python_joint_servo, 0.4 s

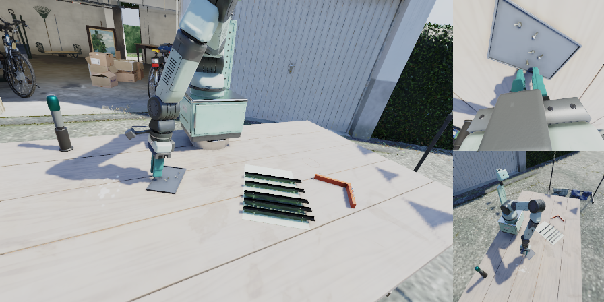R joints 17 57 -29 131 119 20 111, 246 -297 35, 2 -15 -99, 99 12 0, 18. Camera 861 -373 451, -77 43 -47, 43 90 11
arm.servo_j([0.296, 0.995, -0.515, 2.281, 2.080, 0.354, 1.933])
arm.gripper.move(0.018)

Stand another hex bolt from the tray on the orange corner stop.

arm.servo_j([0.292, 1.019, -0.513, 2.270, 2.102, 0.363, 1.932])
arm.gripper.move(0.012)
